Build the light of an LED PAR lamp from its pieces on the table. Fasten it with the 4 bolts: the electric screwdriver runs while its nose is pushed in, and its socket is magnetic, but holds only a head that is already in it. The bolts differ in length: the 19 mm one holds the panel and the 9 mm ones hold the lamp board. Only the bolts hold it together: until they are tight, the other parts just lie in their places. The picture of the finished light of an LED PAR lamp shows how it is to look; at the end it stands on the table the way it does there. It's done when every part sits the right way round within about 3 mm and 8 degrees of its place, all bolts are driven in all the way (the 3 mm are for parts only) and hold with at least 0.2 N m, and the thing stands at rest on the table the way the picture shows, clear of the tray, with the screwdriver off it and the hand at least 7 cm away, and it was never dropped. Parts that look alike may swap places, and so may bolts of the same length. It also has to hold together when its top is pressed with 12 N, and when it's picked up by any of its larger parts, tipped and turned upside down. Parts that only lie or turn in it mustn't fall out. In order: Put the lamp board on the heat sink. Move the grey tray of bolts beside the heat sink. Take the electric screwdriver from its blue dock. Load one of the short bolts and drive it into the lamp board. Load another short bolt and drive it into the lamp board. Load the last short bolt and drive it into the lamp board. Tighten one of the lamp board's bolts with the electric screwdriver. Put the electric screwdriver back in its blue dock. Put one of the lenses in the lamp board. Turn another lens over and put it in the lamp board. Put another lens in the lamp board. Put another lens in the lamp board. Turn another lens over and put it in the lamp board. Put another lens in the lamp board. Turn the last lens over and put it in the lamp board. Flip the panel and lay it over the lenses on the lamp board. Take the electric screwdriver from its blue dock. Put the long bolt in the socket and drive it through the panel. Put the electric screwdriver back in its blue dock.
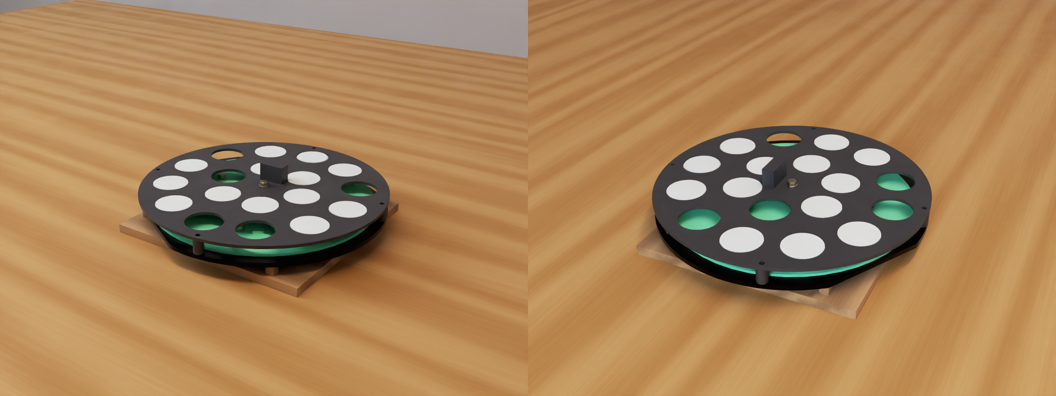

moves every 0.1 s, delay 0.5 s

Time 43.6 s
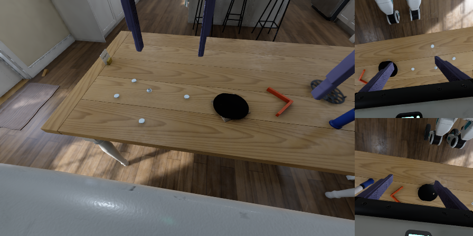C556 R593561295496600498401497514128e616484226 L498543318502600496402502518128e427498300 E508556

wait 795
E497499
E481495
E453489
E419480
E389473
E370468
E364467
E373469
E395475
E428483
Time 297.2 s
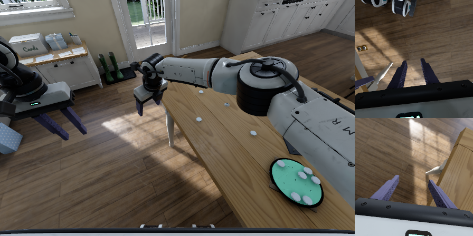C551 R468622364477593528571497570092e544539299 L422595308504600498407503463042e370530255 E500550

R521499502500504500500 L515500510501504500500 B513500457
R520500502500504500500 L513500509501504500500 B515500450
R518501501499504500500 L512500508500504500500 B516499443
R518500501499503500500 L513500508500503500500 B517499437
R517500501500503500500 L513500507500503500500 B519499431
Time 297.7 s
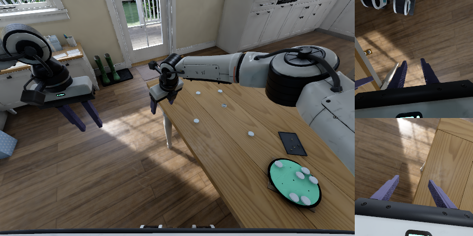C550 R483622367480593530578497563092e558537300 L432596315503600497404502473042e377528269 E500550

R514500500 L510500506 B520499427
R511500500500502500500 L508500505500502500500 B521498424
R509500500500502500500 L508499503501502500500 B521498421
R508500500 L506499503501502500500 B522498420
R505500500500501500500 L504500502 B522499419
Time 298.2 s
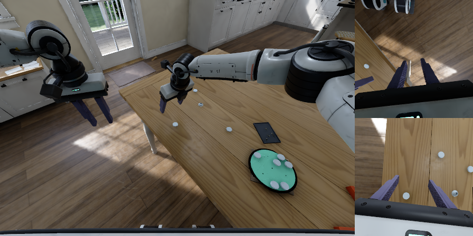C550 R493622368482593531582497557092e567535300 L439596320503600497402502479042e383527277 E500550

R502500500 B522499420
B521498421
R499500500 L499499499 B520498424
R497500500 L498499498500499500500 B520499428
R493500499499499499500 L495500497 B519499432
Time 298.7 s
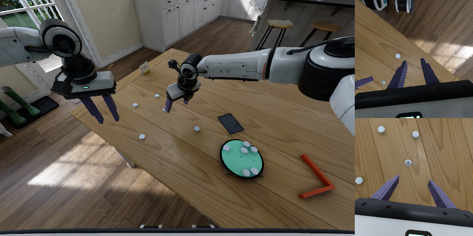C550 R499622368483593532584497554092e571534299 L443596322502600497401502483042e386527280 E500550

R490500499500498499500e490498501 L492501497500498500500 B517499437
R489500499500497500500 L492500496500498500500 B515499443
R488499500 L491499494501498500500 B514499450
R485501499500497500500 L489501493500497500500 B512499457
R483500500500497500500 L488500493500497500500 B509500465
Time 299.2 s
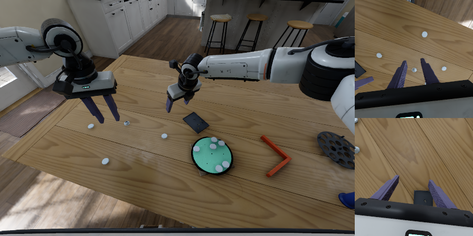C550 R498622368483593532584497554092e569534300 L443596321503600497402502482042e384527279 E500550

R482499498500497500500 L487500492500497500500 B507500473
R481499498501496500500 L485499491500496500500 B505500482
R480500498500496500500 L485500491500496500500 B503500491
R479500498500496500500 L486500490500496500500
R482499498 L488500491500497500500
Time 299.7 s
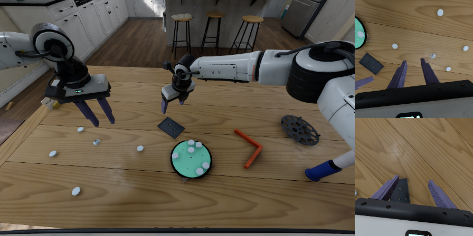C551 R491623367481593531581497558092e562536300 L438597319503600497403502478042e379528272 E500550

R488500498501498500500 L492500494500498500500
R495500500 L496500497
R498500500500499500500 L499500499500499500500
R499500500
hold
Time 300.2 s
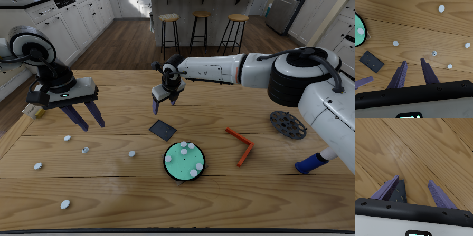C550 R480623366479593529577497564092e552538300 L430597314503600497404502471042e374530263 E500550

hold
hold
hold
hold
hold
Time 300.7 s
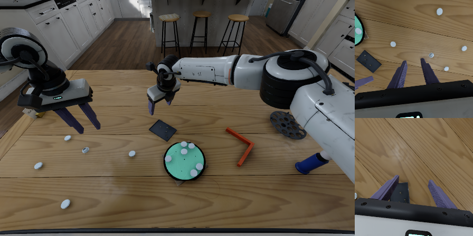C550 R478623366479593529576497565092e551539300 L429597313503600497405502469042e373530262 E500550

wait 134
R502500500500500500503 L501500501500499500503
R511497499499501500500 L507498504500496500500
R524494499498503500495 L515496507500493500495
R537491498497504500500 L524495510500488500500
R546489496497505499492 L531495512500485500488
R549488494496506499500 L533498513500483500500
R549487492496506499485 L533502513500483500489
R548486491496506499500 L534506514501483500500
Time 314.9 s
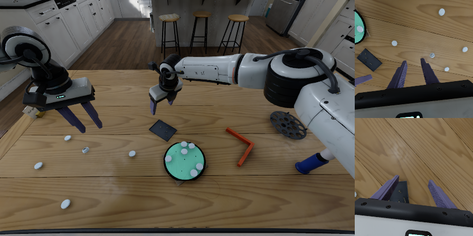C550 R483622366479594529577498563092e556537301 L432596315503600497407502464045e375529265 E500550

R548486490495506499496 L534510514501482500497e526498524
R548486489495506499500 L534513514500482500500
R547486487496506499497 L535516514500483499497
R547486485496507499500 L535518514501483499500
R547486485496507499496e532488481 L534520514501483500500
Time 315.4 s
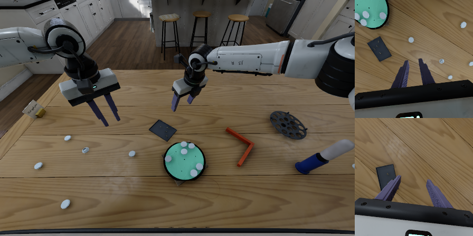C550 R509615362483595525584500555080e578530298 L451596323503600499422502437030e387527279 E500550

R546488483496506498500 L534523514501483500500
R545488482496506498497 L534526513501482500500
R545487481496507499500 L533529513501483499500
R544487480496507499496 L531532513501485499500
R543486479496506498500 L525532511501488500500e528515508
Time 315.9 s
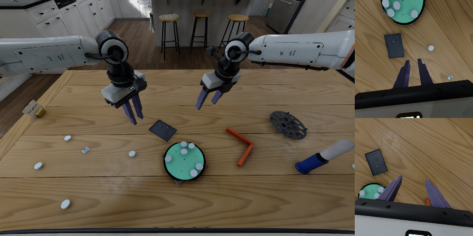C550 R536607355487597520590503544069e599523289 L470605333504600500448501415024e403530291 E500550

R543486477496506498497 L517529507501491500500
R542486477496506498500 L509524504501495499500
R541487477496507498500 L504519502
R541487476496507498500 L501511501
R541487474496506498500
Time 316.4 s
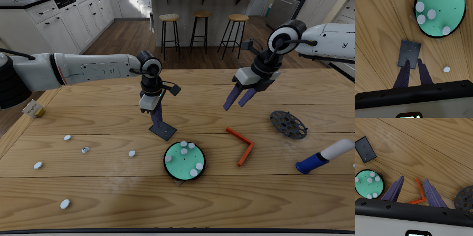C550 R561600344492598516595503533062e615520275 L486621341503600501475501403024e421539298 E500550

R540486472496506498500e517502469
R539486471497506498500 L499499500
R539485469497506497500
R539485468496507497500
R537486466496507498500
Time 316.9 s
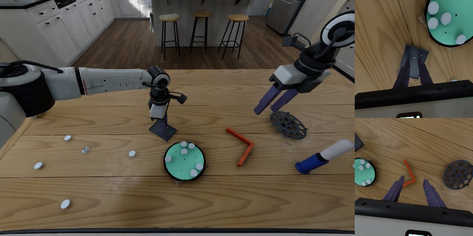C550 R584593331496599510598502520059e628522259 L489630342504600501480502402024e425544299 E500550

R535488465497506498500
R532492469498505497500
R529496475497504498500
R526499481498502499500
R524501485499501499500
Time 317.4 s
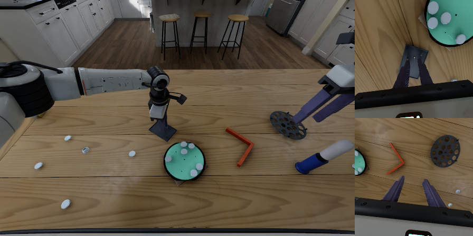C550 R605586313500600505600500508059e636528240 L488630342504600502480502402024e425544299 E500550

R521503489
R517504492
R510503496
R504501499
hold
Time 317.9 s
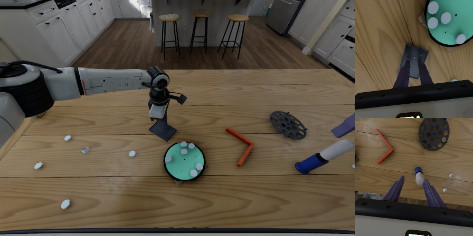C550 R621584300502600503600498502059e638536227 L488630342504600502480502402024e425544299 E500550

hold
hold
hold
hold
hold
hold
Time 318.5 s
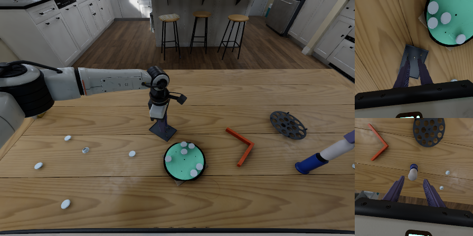C550 R626585298503600502600497502059e638538225 L488630342504600502480502402024e425543299 E500550

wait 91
R500505500500500500503
R499515500
R499526500500500500494
R500533501
R501535502500500500490
R500536501e500507496
R499533500501500500497
R499528500
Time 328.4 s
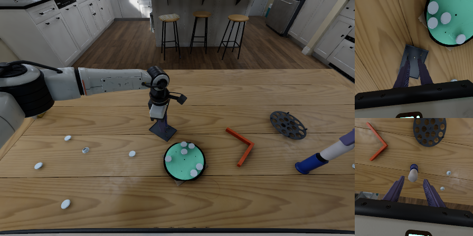C550 R625591298503600502600497502059e638539223 L488630342504600502480502402024e425543299 E500550

R500520500
R500510500500500500500
hold
hold
R500500500500500500460
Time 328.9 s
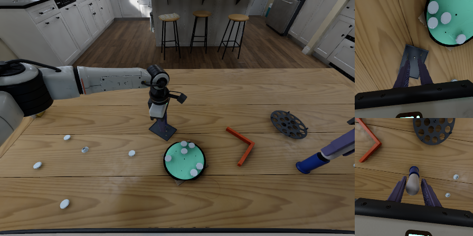C550 R625608298503600502600497502046e638541221 L488629342504600502480503402024e424543299 E500550

R500500500500500500460
R500500500500500500460
R500500500500500500465
hold
hold
hold
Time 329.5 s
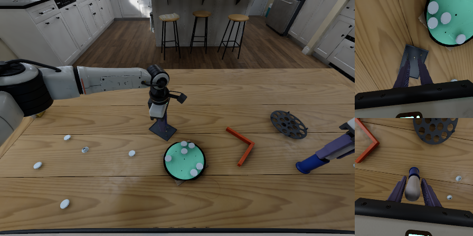C550 R625611298503600502600497502045e638541221 L488629342504600502480503402024e425543299 E500550

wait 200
L500501500500500500485
L500502499
L499504499
L499505499
L499505499
L499505498
L498505498500501500500
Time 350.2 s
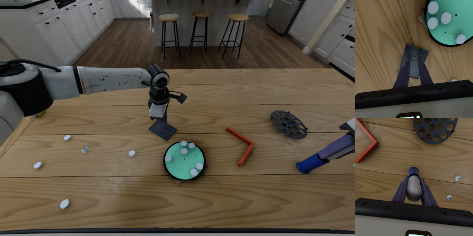C550 R626611298503600502600497502033e638541221 L488629342504600502480502402024e424543299 E500550

L499505500500503500500
L499504501500505500500
L500503500500505500500
L500503500500503500500
L500503500
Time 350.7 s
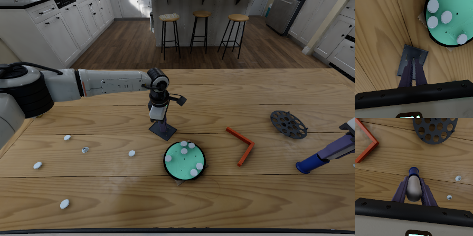C550 R625611298503600502600497502033e638541221 L488632341504600502479502402009e424544299 E500550

L500503500
L500502500
L500502500
L500502500
L500502500
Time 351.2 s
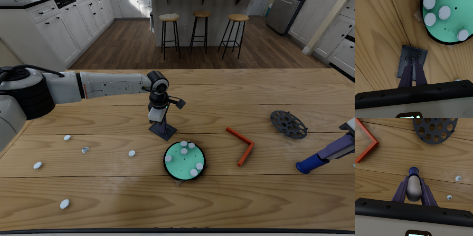C550 R625611298503600502600497502033e638541221 L488634341504600501473502404009e424546299 E500550

L500503500
R500500500500500500500 L500500500
hold
hold
hold
hold
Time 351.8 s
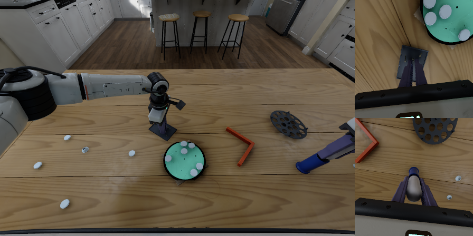C550 R626611298503600502600496502033e638541221 L488635341504600501473502404009e425546299 E500550

hold
hold
hold
hold
hold
L500500500500500500492
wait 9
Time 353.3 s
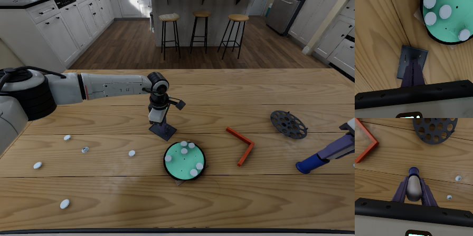C550 R626611298503600502600497502033e638541221 L488635341504600501473502404002e425546299 E500550

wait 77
R500494500 L500494499
R500483500 L500484499
R499468500 L500474499
R499457500 L498470499
R499451500 L499477497498500492500
R498449500 L501488495495500478500
R490457502500495500500 L501496493493499467500
R475471507500487500500 L500497493493499463500
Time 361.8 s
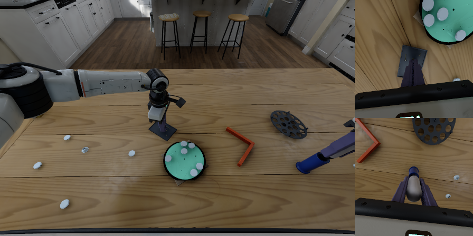C550 R625604298503600502600497502033e638541221 L488628341504600502473503404002e423542299 E500550

R464485510499481499500 L499496493493499462500
R457494511499477499500 L497494493492498462500
R454499511500475500500 L494493492492498462500
R453501511500474501500e494482524 L491491491492499462500
R452501512500474501500 L488491489492499465500
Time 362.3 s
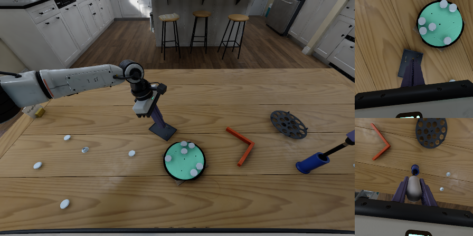C550 R620581299503600503599497511033e638536228 L487620338545589493475505403002e403549290 E500550

R452500513500475501500 L487492488493499470500
R452501512500475501500 L496494489495499480500
R452501513501474501500 L512497492497500491500
R452501513501474501500 L522499494
R451501511500475501500e478484535 L523501495
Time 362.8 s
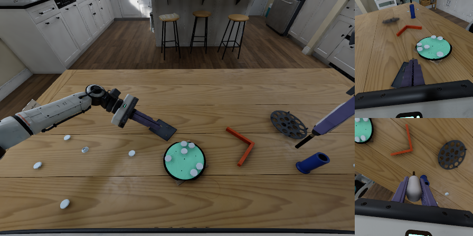C550 R594580306503600503583496555033e635526242 L480614334591538485482506402002e392570275 E500550

R450500511500475501500 L515501497
R451500512501475500500 L506500498
R453500512501474500500
R453500512500474501500e468492530 L500500500
R453500511500475501500
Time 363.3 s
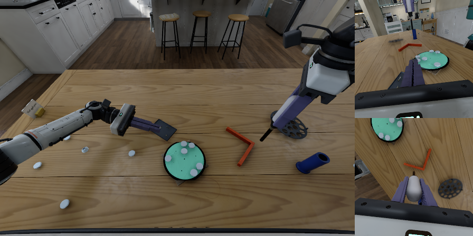C550 R566581311500600503548497588033e625518262 L485613330597520485483504401002e395577272 E500550

R452499510500475501500
R452499511501475500500
R451500512501475500500
R451500513500474501500e457499521
R451500512500474501500
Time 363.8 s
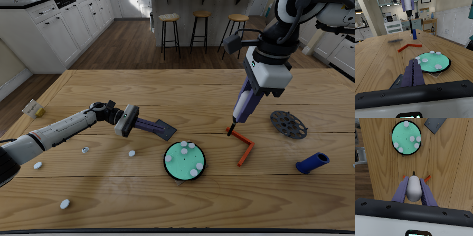C550 R539582317499600503501497600033e607513280 L487613329597520485483504401002e395577273 E500550

R451500512501475501500
R452500512501475500500
R454500513501475500500
R455500512501476501500
R464503509501481501500
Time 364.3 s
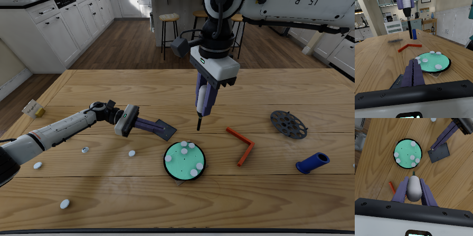C550 R511582322497600501453497588033e583513293 L487613329597520485483504401002e395577273 E500550

R479510505501489500500
R492511503501496500500
R499505502500499501500
L500500500
hold
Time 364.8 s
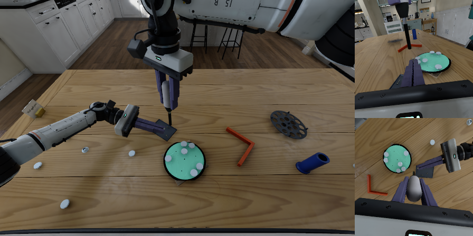C550 R487583326496600500420497559033e558517298 L487613329597520485483504401002e395577273 E500550

hold
R500499500
hold
hold
hold
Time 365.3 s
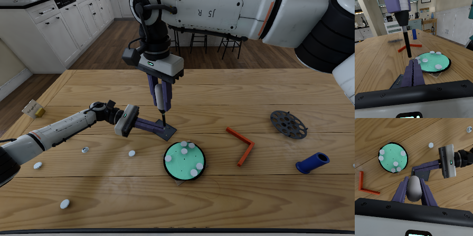C550 R485586327496600500417496556033e557519298 L487613330597520485483504401002e395577273 E500550

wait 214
R500499498
R499500496
R499501496
R500503495
R500502496
hold
R499500500
R500502500
R500502500
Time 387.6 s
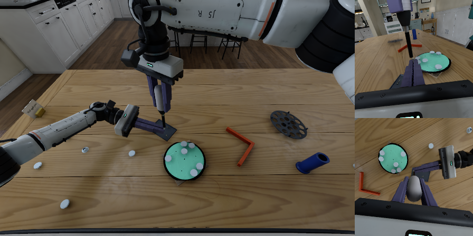C550 R485587326496600500417496556033e557519298 L487613330597520485483504401002e395577273 E500550

R501501500 L500499500
R500501499500510500500
R500500499500525500500 L500499501
R501500500500533500500
R501500500500534500500e499493498 L499499500
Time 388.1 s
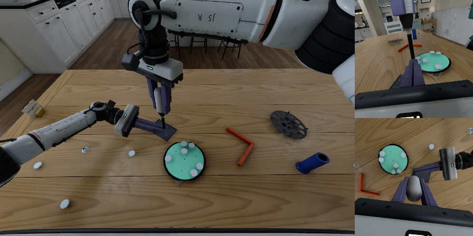C550 R485588325496600500417496556033e557519298 L487613329597520485483504401002e395577273 E500550

R501499499500534500500
R500499499500534499500 L500500499
R501499500500534499500
R501499500500534500500 L499500500
R501499500500534500500
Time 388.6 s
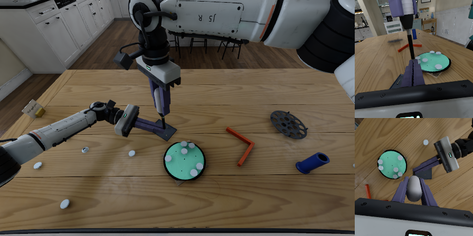C550 R484589326496600502444496583033e557517298 L487613330597520484483504401001e395577273 E500550

R501499500500534499500
R500499500500535499500
R500499500500534499500
R500499500500524499500
hold
